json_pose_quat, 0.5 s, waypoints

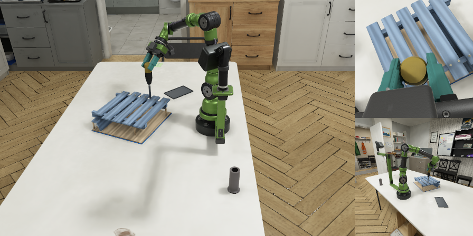R 324 -119 275, 46 55 -70, 77 -64 0, 36. Camera 27 1501 971, 8 -85 -52, -100 -8 -3
{"arm": {"position": [0.324, -0.119, 0.275], "rotation": [0.164, -0.835, -0.390, -0.352], "gripper": 0.036}}

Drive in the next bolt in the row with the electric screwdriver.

{"arm": {"position": [0.324, -0.119, 0.270], "rotation": [0.164, -0.836, -0.393, -0.347], "gripper": 0.000}}
